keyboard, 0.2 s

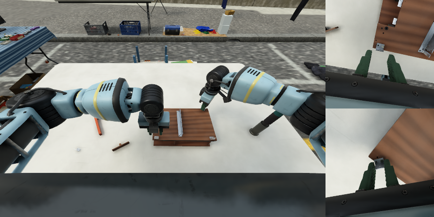R 233 510 415, 0 100 1, -62 1 -79, 20. L -31 465 236, 0 100 0, 100 0 -1, 34. Base. Camera 611, 0 78 62, 100 0 0

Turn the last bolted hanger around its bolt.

R> d1 e8 x6
